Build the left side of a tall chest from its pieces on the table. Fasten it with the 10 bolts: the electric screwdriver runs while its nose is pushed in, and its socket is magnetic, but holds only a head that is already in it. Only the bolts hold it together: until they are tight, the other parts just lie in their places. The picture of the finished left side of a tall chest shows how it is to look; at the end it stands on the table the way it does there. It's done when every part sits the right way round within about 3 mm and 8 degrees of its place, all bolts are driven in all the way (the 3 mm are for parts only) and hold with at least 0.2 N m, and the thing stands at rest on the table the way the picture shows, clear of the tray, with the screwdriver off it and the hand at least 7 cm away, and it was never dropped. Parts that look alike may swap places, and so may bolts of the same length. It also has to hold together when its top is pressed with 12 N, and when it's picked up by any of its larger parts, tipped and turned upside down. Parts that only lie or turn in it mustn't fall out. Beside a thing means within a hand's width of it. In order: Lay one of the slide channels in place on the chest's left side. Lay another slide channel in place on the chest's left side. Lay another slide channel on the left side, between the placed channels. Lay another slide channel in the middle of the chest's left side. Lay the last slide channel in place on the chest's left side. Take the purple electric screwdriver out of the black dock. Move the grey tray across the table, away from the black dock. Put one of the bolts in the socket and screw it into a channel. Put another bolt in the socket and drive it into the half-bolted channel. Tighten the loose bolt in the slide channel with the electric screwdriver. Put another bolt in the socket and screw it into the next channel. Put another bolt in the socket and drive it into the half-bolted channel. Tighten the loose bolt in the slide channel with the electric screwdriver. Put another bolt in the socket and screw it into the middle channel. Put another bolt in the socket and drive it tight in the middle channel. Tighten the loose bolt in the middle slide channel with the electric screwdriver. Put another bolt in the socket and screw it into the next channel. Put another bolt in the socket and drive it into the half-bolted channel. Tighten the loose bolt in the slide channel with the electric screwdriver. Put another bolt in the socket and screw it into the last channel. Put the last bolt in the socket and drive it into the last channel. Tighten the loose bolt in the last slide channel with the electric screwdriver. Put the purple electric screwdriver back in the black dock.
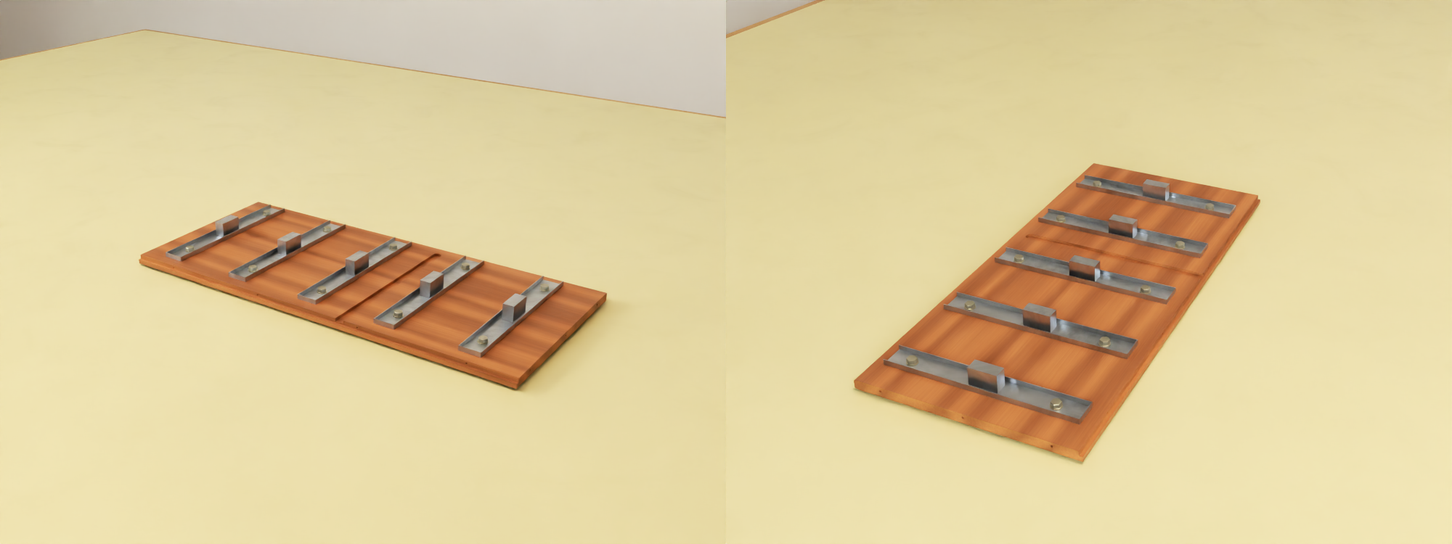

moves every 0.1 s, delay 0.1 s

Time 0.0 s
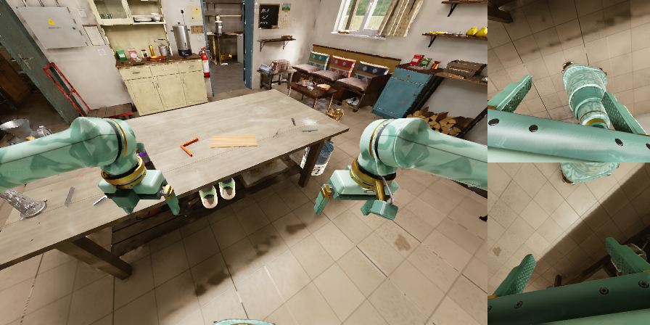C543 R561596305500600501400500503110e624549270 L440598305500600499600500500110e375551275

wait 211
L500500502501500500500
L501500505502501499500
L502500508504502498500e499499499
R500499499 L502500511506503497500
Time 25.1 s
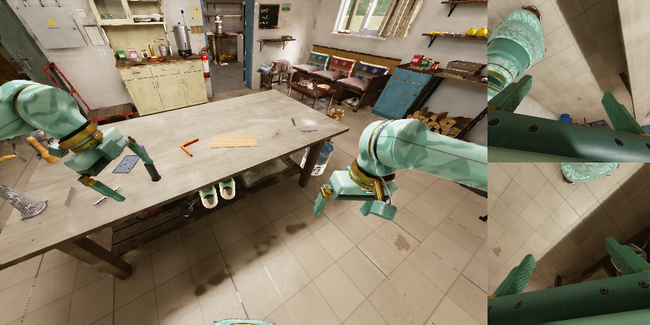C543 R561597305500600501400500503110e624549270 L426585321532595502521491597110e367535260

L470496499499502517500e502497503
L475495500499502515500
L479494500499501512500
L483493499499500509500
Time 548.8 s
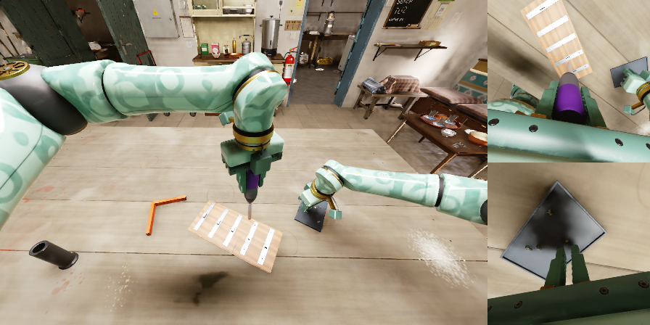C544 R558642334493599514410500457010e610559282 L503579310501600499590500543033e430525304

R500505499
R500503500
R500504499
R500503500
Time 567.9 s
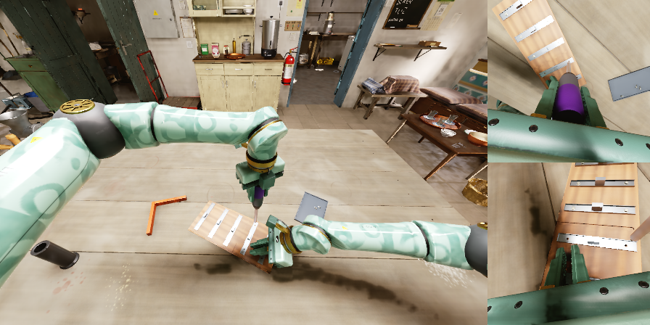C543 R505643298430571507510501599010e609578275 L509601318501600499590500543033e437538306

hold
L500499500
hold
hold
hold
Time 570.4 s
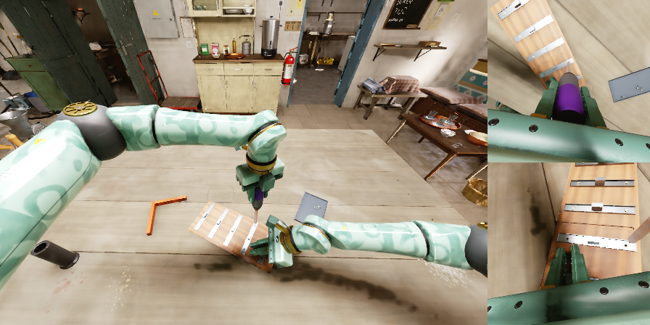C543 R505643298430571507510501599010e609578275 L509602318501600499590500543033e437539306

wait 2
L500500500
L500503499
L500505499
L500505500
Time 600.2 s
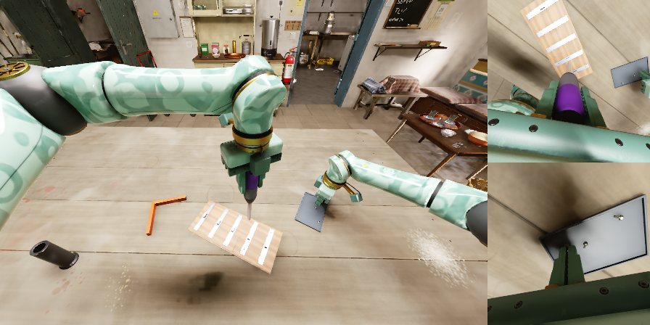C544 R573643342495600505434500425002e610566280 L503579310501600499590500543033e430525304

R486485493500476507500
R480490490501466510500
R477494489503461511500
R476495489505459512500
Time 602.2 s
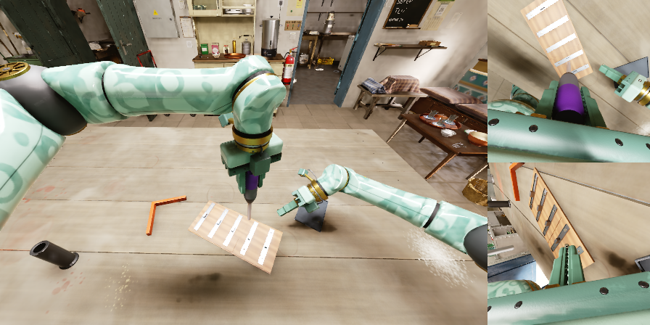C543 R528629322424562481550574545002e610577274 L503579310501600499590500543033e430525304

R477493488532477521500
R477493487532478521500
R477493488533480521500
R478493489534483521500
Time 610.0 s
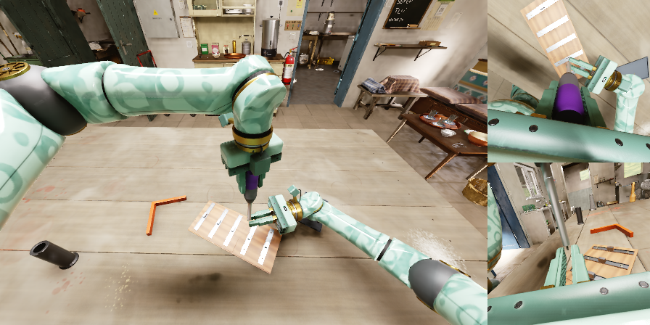C543 R502619310403502475475501597010e594599266 L503579310501600499590500543034e430525304

R505499501 L499496498
R507501502501500498500 L499497496
R508505504502500493500 L498504493
R504511506504499486500 L497514488
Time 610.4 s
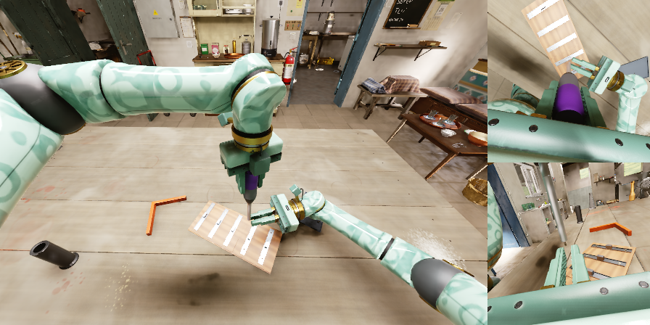C543 R504620311403504475475501597010e595599266 L502579309501600499590500543034e430525304

R495516508507499477500 L495525484
R487521507509498470500 L494531482
R484523507509498466500 L495533482
R486524507509498468500 L496531484
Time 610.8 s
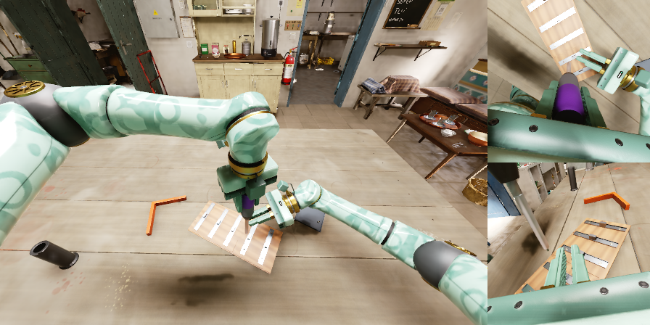C543 R501628314412540475473500596010e597592272 L501590302501600499590500543034e428531305

R490523506508498473500 L496526487
R495522504506499480500 L497519492
R498518501503500489500 L498511496
R499515499501500495500 L499505498
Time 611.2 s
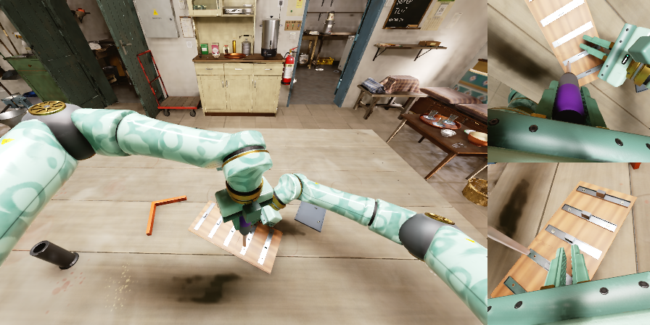C544 R498637316432570479471501596010e591584283 L499601298501600499590500543034e427538305

R500512499
R499509500
R499506499
R500505499
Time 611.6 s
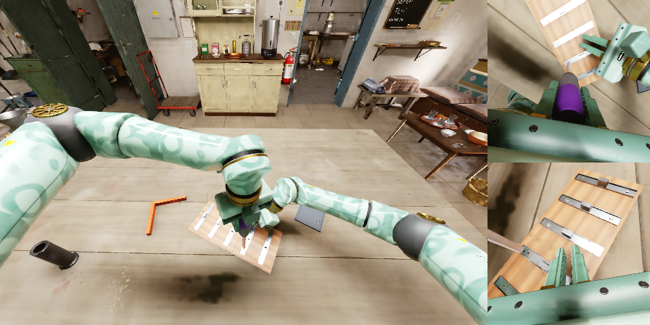C543 R497642316434572479471501596010e589585284 L499602298501600499590500543034e427539305

R501504499
R500505499
hold
hold
hold
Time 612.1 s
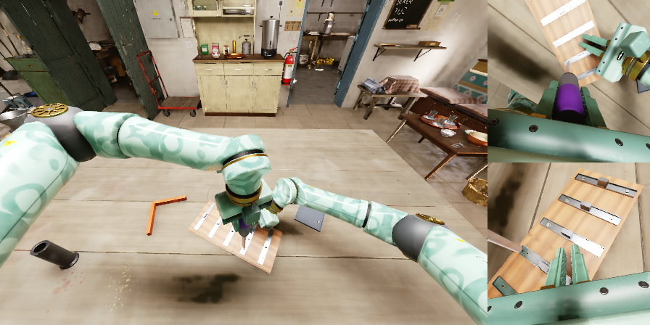C543 R497642317433571479471500596010e589586284 L499602298501600499590500543034e427539306

hold
hold
hold
hold
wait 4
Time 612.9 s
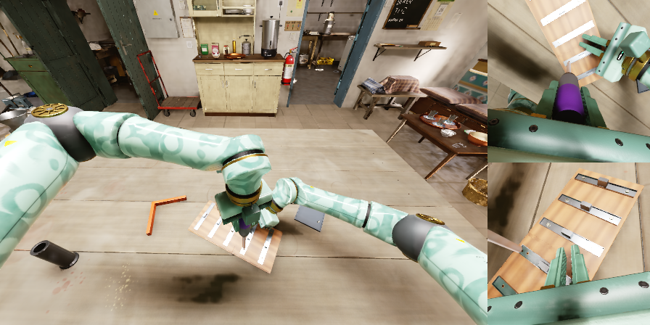C543 R497642317433571479471500596010e589586284 L499602298501600499590500543034e427539306

hold
hold
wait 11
L499502501
L499504501
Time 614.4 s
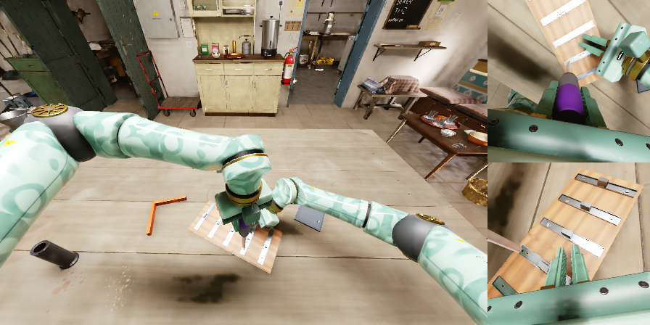C543 R497642317433571479471500596010e589586284 L499602298501600499590500543034e427539306

L500505501
L501504501
L500503500
hold
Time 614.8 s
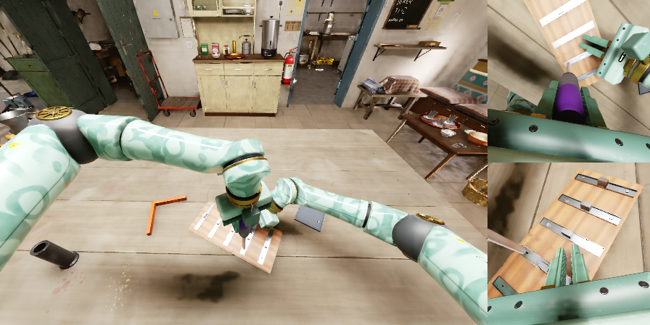C543 R497642317433571479471500596010e589586284 L499604298501600499590500543034e427540306

L500501500
L500502500
L500502500
L499501500
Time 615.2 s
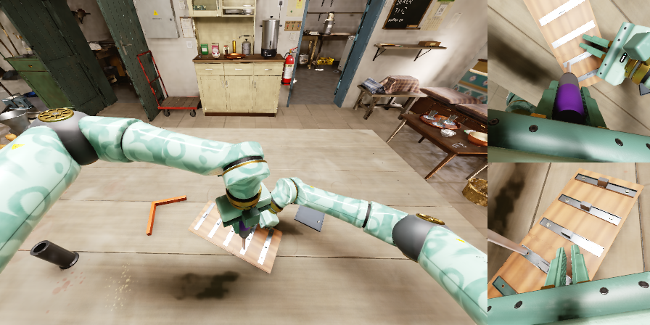C543 R497642317433571479471500596010e589586284 L499606298501600499590500543034e427541306

hold
hold
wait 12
L501499500
L501500500
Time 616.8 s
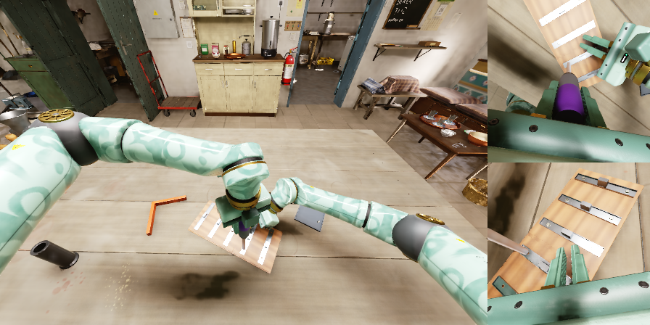C543 R497642317433571479471500596010e589586284 L499606298501600499590500543034e427541306

L500501500
L500502500
hold
hold
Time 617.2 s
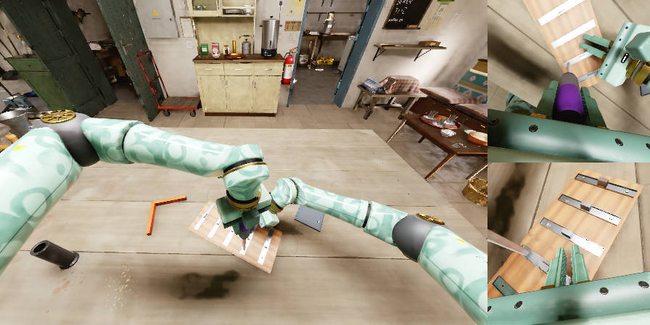C543 R497642317433571479471500596010e589586284 L499607298501600499590500543034e427542306

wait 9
L500502500
L500506499
hold
L500504500
hold
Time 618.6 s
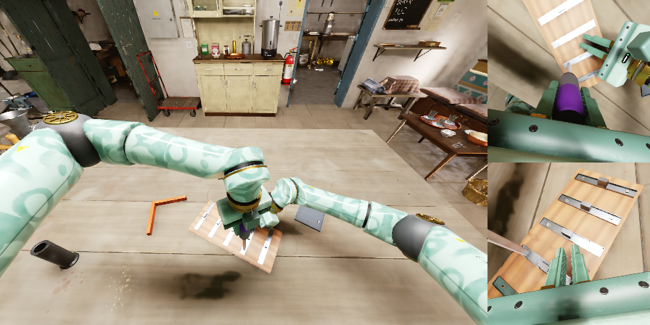C543 R497642317433571479471500596010e589586284 L499608298500600500590500543034e427542306

hold
hold
hold
hold
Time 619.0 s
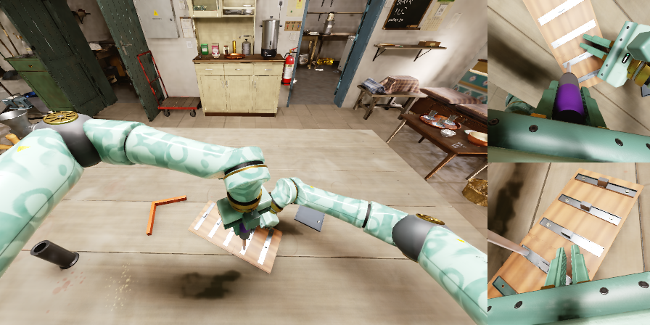C543 R497642317433571479471500596010e589586284 L499608298500600499590500543034e427542306

hold
hold
hold
hold
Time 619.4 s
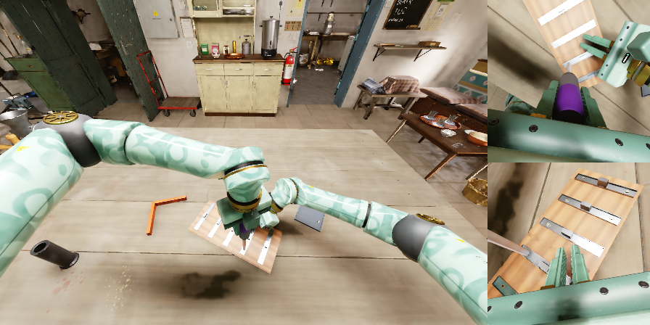C543 R497642317433571479471500596010e589586284 L499608298500600499590500543034e427542306

hold
hold
hold
L500500500
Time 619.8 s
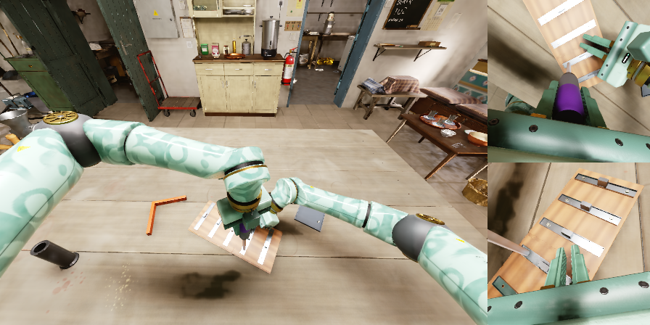C543 R497642317433571479471500596010e589586284 L499608298500600499590500543034e427542306

L500498500
hold
L500500500
hold
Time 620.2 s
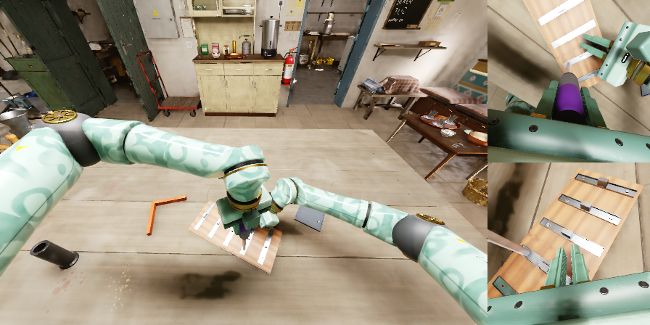C543 R497642317433571479471500596010e589586284 L499607298500600499590500543034e427542306

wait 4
L500502500
L500505501
L500506501
L501504500
hold
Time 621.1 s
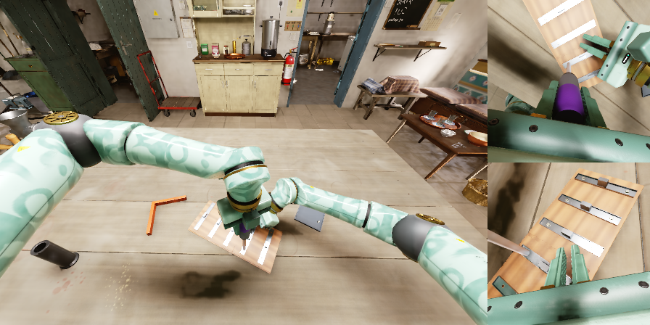C543 R497642317433572480471500596010e589586284 L499608298500600499590500543034e427542306

hold
hold
hold
L499503500
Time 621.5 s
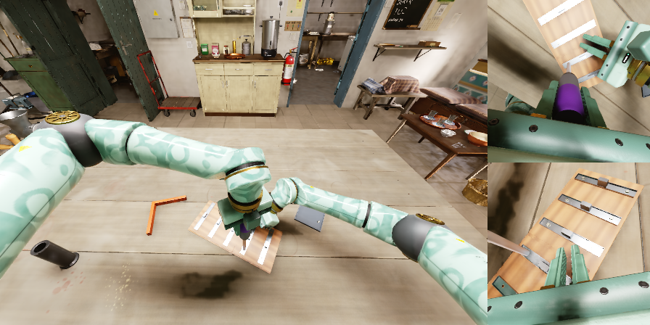C543 R497642317433572479471500596010e589586284 L499608298500600499590500543034e428542306

hold
hold
L500503500
hold
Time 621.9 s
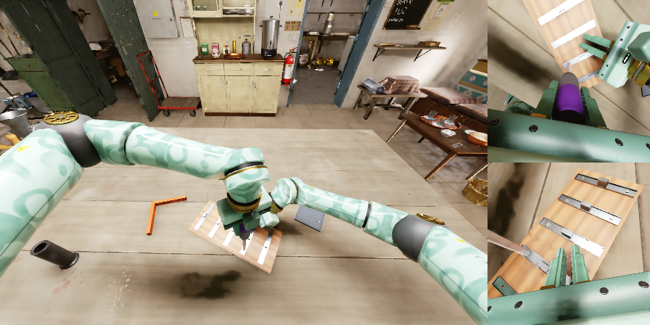C543 R497642317433572479471500596010e589586284 L499608298500600499590500543034e427542306

hold
hold
hold
L500503501
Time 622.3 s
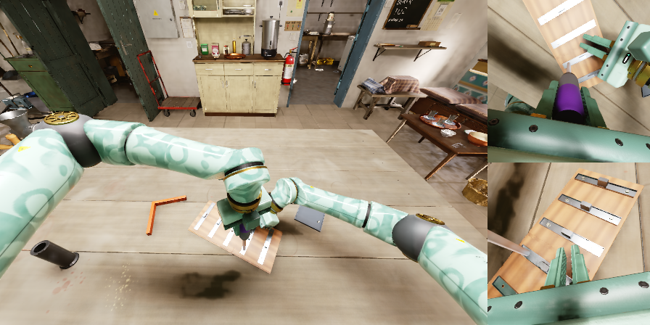C543 R497642317433571479471500596010e589586284 L499608298500600499590500543034e427542306

Le500507500
hold
L500503500
hold
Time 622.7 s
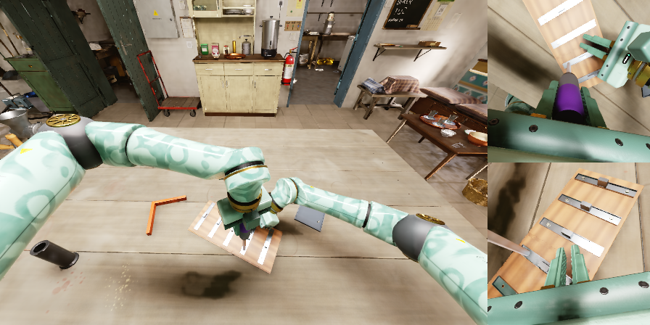C543 R497642317433571480471500596010e589586284 L499608298500600499590500543034e427543306

hold
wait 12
L500498500
L500489500
L500483500
